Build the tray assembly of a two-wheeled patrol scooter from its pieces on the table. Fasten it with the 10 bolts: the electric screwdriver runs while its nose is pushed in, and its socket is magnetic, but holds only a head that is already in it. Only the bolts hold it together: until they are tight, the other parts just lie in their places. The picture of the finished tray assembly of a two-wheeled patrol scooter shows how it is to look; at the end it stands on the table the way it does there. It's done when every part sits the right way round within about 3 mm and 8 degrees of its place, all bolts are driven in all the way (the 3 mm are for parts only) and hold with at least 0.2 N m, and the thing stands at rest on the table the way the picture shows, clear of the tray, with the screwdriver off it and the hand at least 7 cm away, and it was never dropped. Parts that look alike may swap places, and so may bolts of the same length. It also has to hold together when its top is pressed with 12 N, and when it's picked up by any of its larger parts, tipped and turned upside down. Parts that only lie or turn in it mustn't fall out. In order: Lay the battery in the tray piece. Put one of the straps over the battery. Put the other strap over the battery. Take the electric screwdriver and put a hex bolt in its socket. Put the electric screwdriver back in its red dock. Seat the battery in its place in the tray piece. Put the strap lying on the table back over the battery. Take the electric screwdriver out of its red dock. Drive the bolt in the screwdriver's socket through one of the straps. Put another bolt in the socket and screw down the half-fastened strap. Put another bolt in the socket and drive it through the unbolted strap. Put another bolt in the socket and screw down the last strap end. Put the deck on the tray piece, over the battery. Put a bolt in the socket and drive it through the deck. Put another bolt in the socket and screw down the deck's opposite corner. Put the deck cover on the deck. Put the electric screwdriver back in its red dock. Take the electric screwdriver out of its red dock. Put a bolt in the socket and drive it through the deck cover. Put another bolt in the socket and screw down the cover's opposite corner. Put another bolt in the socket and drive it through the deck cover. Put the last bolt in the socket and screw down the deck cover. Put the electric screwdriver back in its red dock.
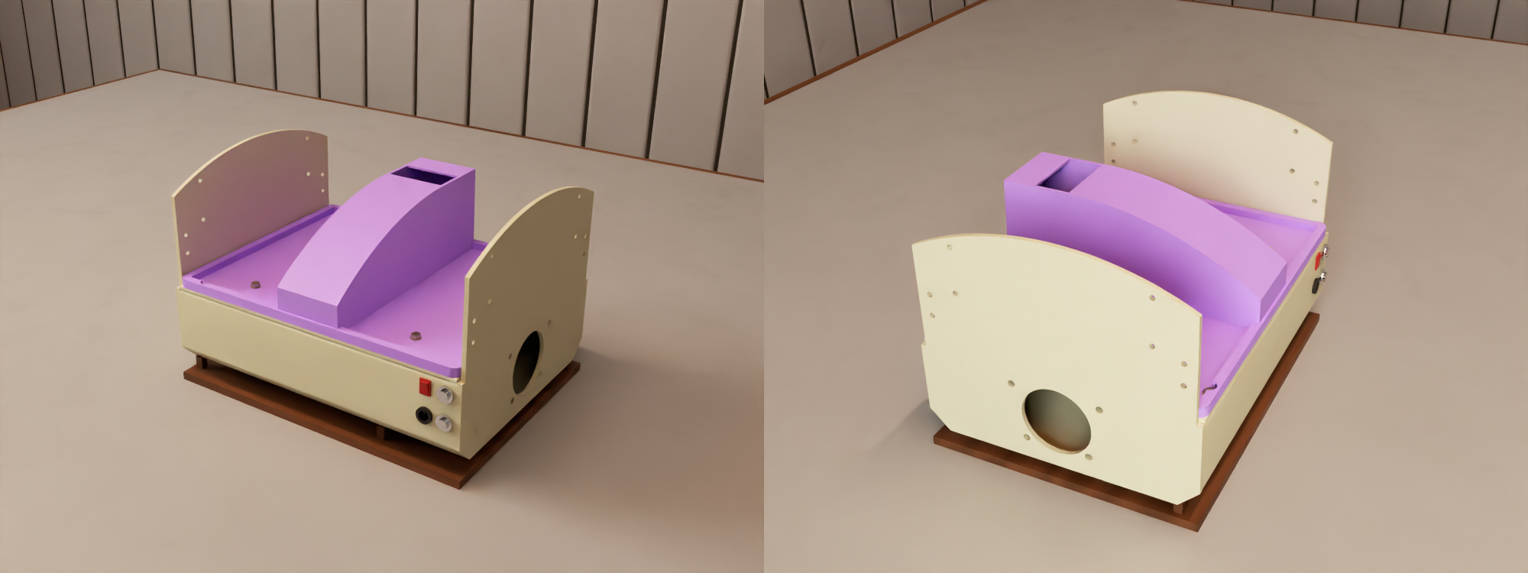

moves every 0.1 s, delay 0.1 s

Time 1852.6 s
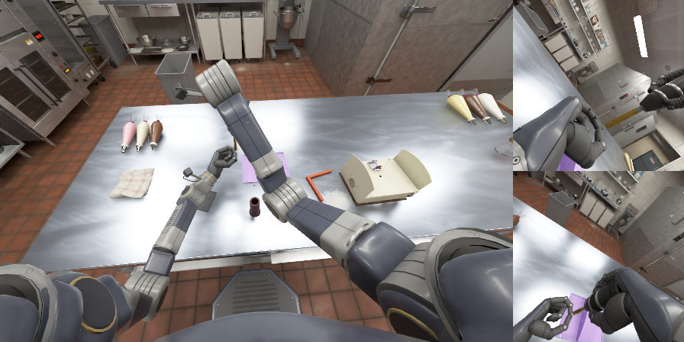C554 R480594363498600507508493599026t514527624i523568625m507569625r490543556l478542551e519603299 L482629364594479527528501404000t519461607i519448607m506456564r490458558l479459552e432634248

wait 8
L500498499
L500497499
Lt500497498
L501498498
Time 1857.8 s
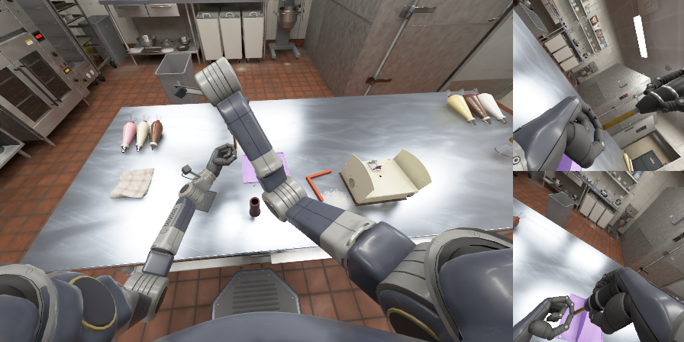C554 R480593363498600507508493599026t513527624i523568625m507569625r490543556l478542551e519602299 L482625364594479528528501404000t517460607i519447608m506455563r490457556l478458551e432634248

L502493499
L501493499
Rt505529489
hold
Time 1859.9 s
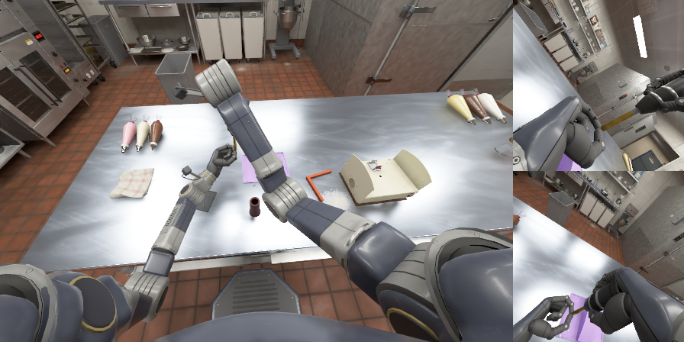C554 R480594363498600507508494599026t515527624i523568625m507569625r490543556l478542551e519602299 L482626364594479527528501404000t517460606i519448608m506455563r490457556l478458551e432634248

L501500499m500500501r500501500
L501503499t501498499i501503498m500500502r500501501l501501501
L501506499r500501502
L501508499t500498499m500501502l501501502
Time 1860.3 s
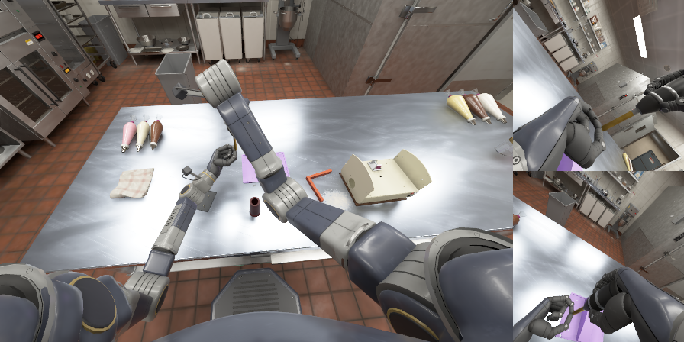C554 R480595363499600507508494599026t515527624i523568625m507569625r490543556l478542551e519603299 L482627364594479527528501404000t518460607i519448608m506455564r490458557l478459552e433634248

L500508499m500501502r500500502
L500507499t500498498i500502499
Rt503529489 L500505498t500498499m500500501l500500501
Lm500500501r500501501
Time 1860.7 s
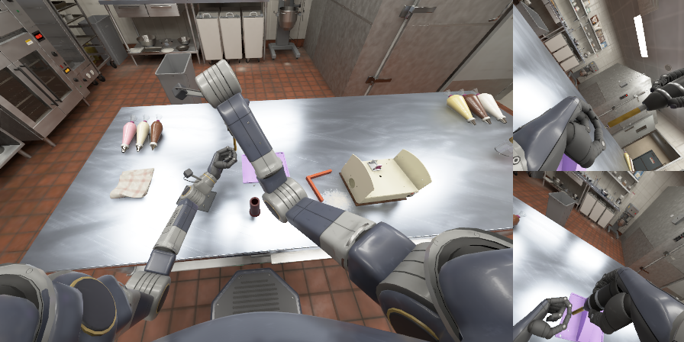C554 R480594363498600507508493599026t515527624i523568625m507569625r490543556l478542551e519603299 L482631364594479527528501404000t518459606i520449607m506456566r490458559l479459553e433634249

Lm500500501
Lm500500501
hold
Ll500501501
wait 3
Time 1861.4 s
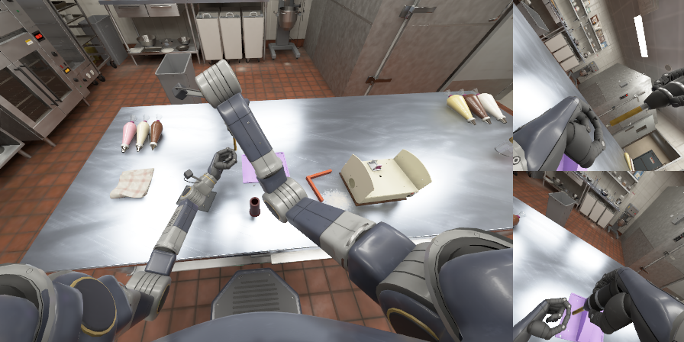C554 R480594363498600507508493599026t515527624i523568625m507569625r490543556l478542551e519603299 L482631364594479527528501404000t518459606i519449607m507456567r490459560l478460555e433634249

hold
Lm500500501
Rt502529489
hold
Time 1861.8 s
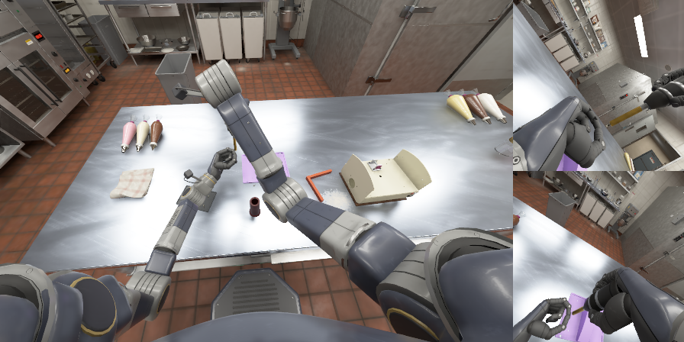C554 R480594363498600507508493599026t515527624i523568625m507569625r490543556l478542551e519603299 L482631364594479527528501404000t518459606i519449607m507456568r490459560l478460555e433634249

hold
hold
hold
hold
hold
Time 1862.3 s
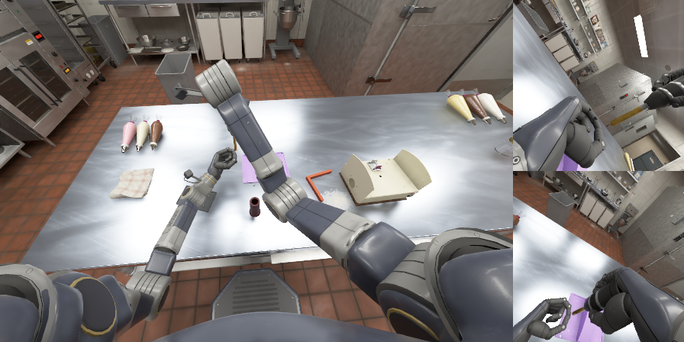C554 R480594363498600507508493599026t514527624i523568625m507569625r490543556l478542551e519603299 L482631364594479527528501404000t518459606i519449607m507456568r490459560l478460555e433634249

hold
Rt504529489
hold
hold
hold
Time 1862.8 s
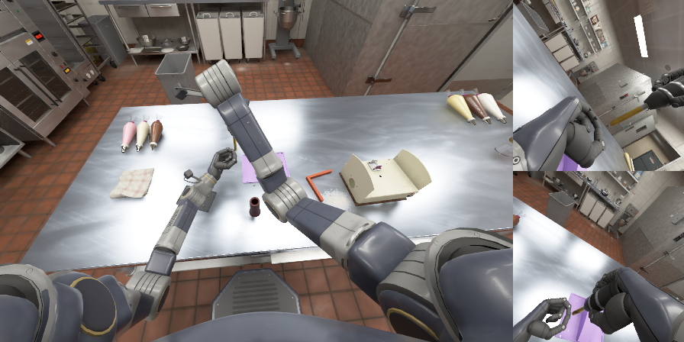C554 R480594363498600507508493599026t514527624i523568625m507569625r490543556l478542551e519603299 L482631364594479527528501404000t518459606i519449607m507456568r490459560l478460555e433634249

hold
hold
L501499499e504500502
Le509501501
Le510502501
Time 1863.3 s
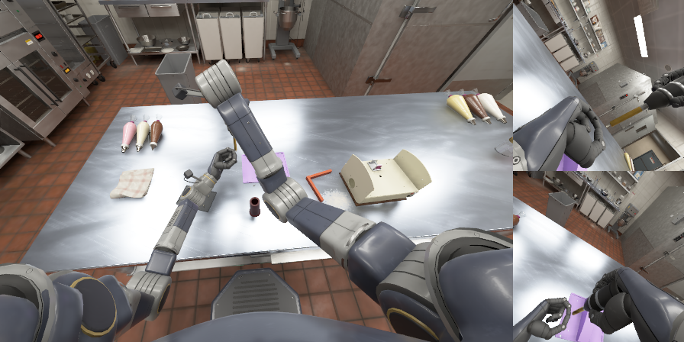C554 R480595363498600507508493599026t514527624i523568625m507569625r490543556l478542551e519603299 L482631364594479527528501404000t518459606i519449607m507456568r490459560l478460555e435634248

Le509502501
Le509501501
hold
Rt503529489 Le505501501
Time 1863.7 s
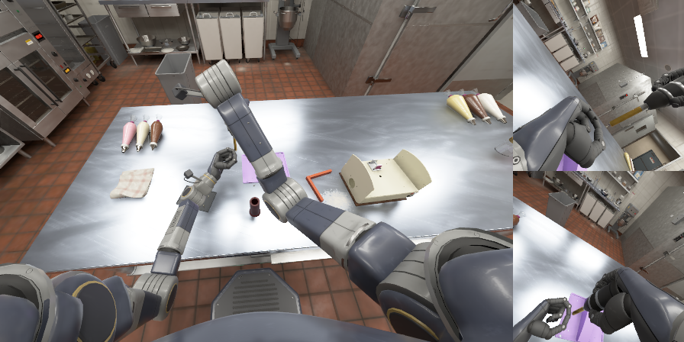C554 R480595363498600507508493599026t514527624i523568625m507569625r490543556l478542551e519603299 L482631364594479527528501404000t518459606i519449607m507456568r490459560l478460555e439635248

hold
L501499499
hold
hold
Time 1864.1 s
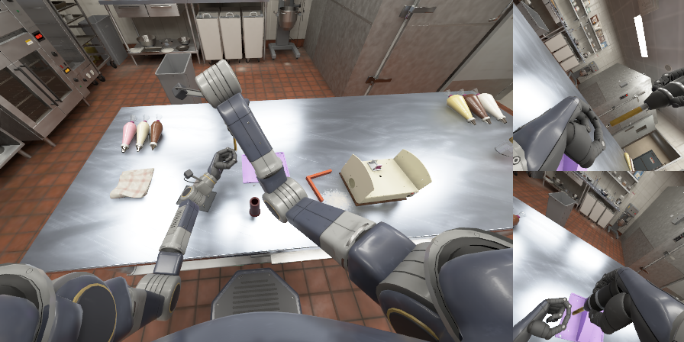C554 R480594363498600507508493599026t514527624i523568625m507569625r490543556l478542551e519603299 L482631364594479527528501404000t518459606i519449607m507456568r490459560l478460555e440635248

hold
hold
hold
hold
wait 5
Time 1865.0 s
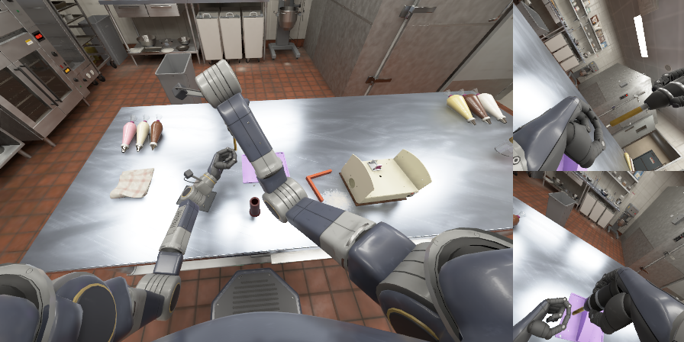C554 R480594363498600507508493599026t514527624i523568625m507569625r490543556l478542551e519603299 L482631364594479527528501404000t518459606i519449607m507456568r490459560l478460555e440635248

hold
hold
hold
hold
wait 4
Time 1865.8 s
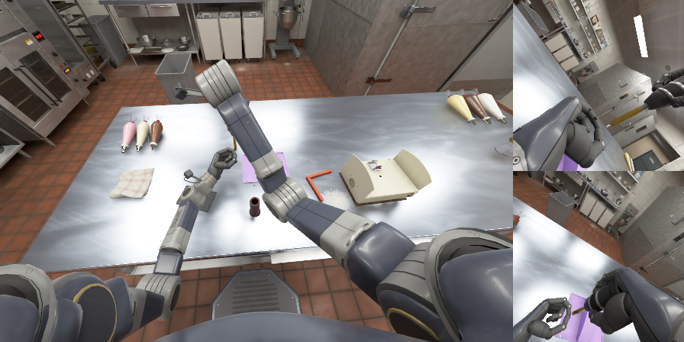C554 R480594363498600507508493599026t514527624i523568625m507569625r490543556l478542551e519603299 L482631364594479527528501404000t518459606i519449607m507456568r490459560l478460555e440635248

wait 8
Rm499485494
hold
R505498500 L498499497500499502500
R515498504500501500500 L491498494497497509500
R524498507 L485496490495495515500i500501500r500500501
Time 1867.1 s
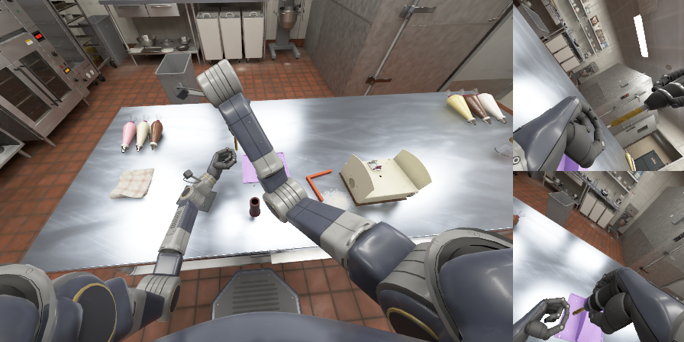C554 R483594364498600507509493599026t514527624i523568625m506569625r490543556l478542551e521603299 L480631363594485529530500405000t518459606i519449607m507456568r490459560l478460555e440635245

R530498508500501500500 L482495488494494518500t500500499i500498500m500500502r500500502l501500502
R533499508500501500500 L481495488493493520500t500503500i499495501m500500505l500500503
R534499509500501500500 L480495488492493521500t500507501i499491501m500500505r500500502l500500503
R534498510500502500500 L478495488490493522500t500507501m500501503r500500502
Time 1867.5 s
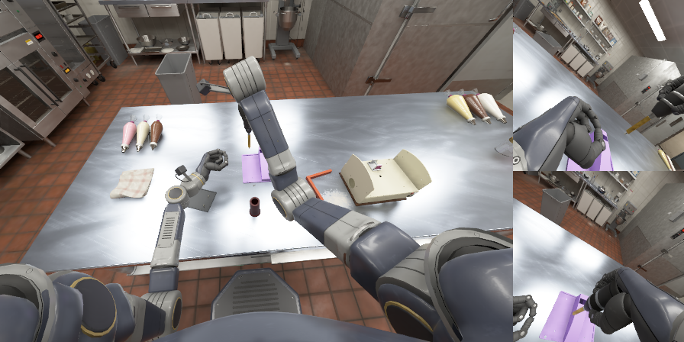C554 R497594368498600507510494599026t514527624i523568625m506569625r490543556l478542551e527605301 L471630359591516539539501408000t518462606i519444608m507456573r490459562l478460557e444636238

R536498511 L477496489489492522500m500500502r500500502l500500502
R539497510500501500500 L479497491490492520500r500500502
R543497509500502500500 L483497493492494516500
R546497508500502500500 L490498496495497509500r500501501
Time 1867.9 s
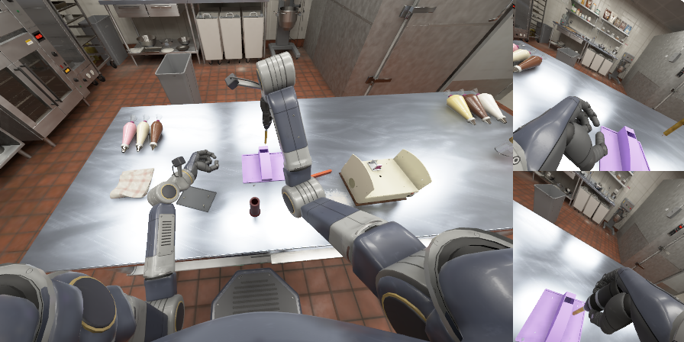C554 R514594373499600506513494599026t514527624i523568625m506569625r490543556l478542551e534606303 L461630355577547544550500413003t518466607i518440608m507457574r490459565l478460559e445636237

R548498506500502500500 Lr500501501l501501500
R548497503500502499500
R548496501500502499500
R547497501500502500500
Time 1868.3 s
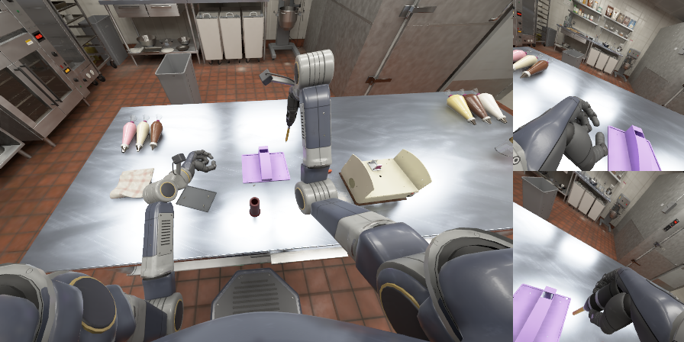C554 R535593376499600506516494599026t514527624i523568625m506569625r490543556l478542551e543607304 L460630355575550543550500414004t518467607i518440608m507457574r490460566l479461559e444636237

R547498501500502500500
R547498500500502499500
R547498499500502499500
R547498497500502500500
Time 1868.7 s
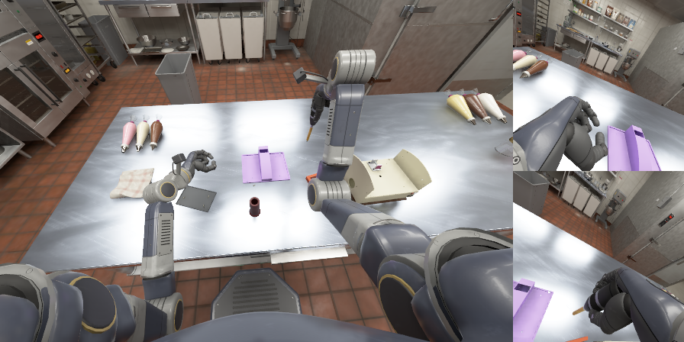C554 R557593377500600506519494598026t514527624i523568625m506569625r490543556l478542551e552607305 L460630355575550543550500413004t518467607i518440608m507457574r490460566l479461559e444636237

R548498494500502500500
R547498491500502500500
R546498489
R546499488500502499500
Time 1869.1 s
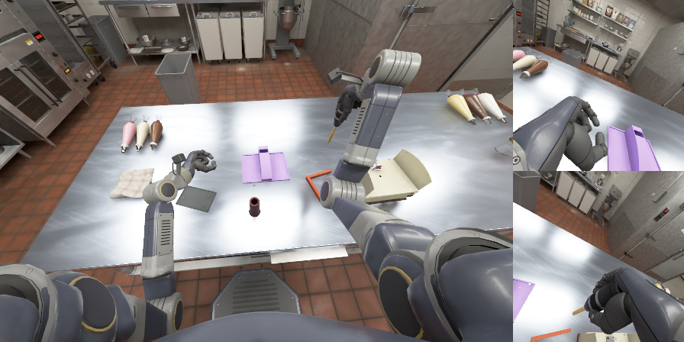C554 R578593374500600505521495598026t514527624i523568625m506569625r490543556l478542551e561607305 L460630355575550543550500413004t518467607i518440608m507457574r490460566l479461559e444636237

R546499488
R545499488500502500500
R543499487
R537501482500501500500
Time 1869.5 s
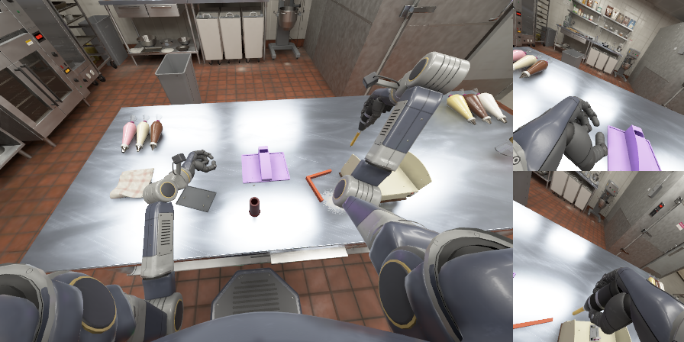C554 R598594369500600505524495597026t514527624i523568625m506569625r490543556l478542551e570606304 L460630355575550543550500413004t518467607i518440608m507457574r490460566l479461559e444636237

R531504477500502499500
R522507474
R513510472
R505513471
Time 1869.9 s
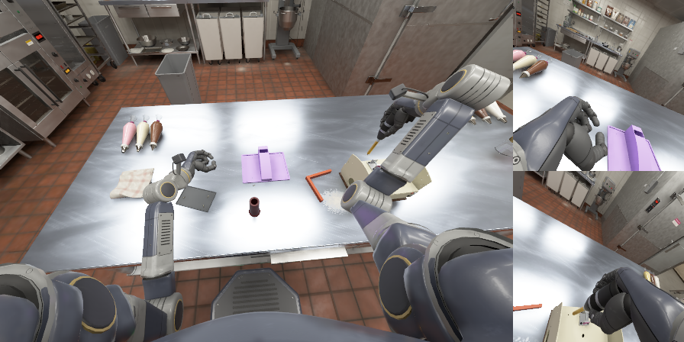C554 R609598358501600505526495597026t514527624i523568625m506569625r490543556l478542551e574610299 L460630355575550543550500413004t518467607i518440608m507457574r490460566l479461559e444636237

R502515472
R502514472
R502513471
R502512470
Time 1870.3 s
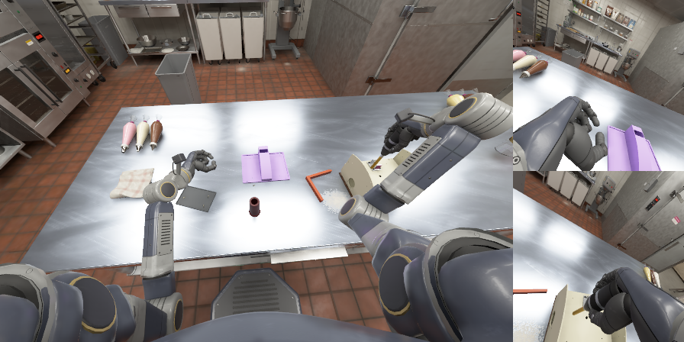C554 R611605346501600505526495597026t514527624i523568625m506569625r490543556l478542551e573618291 L460630355575550543550500413004t518467607i518440608m507457574r490460566l479461559e444636237

R501512470
R501513470
R501513471
R501510476
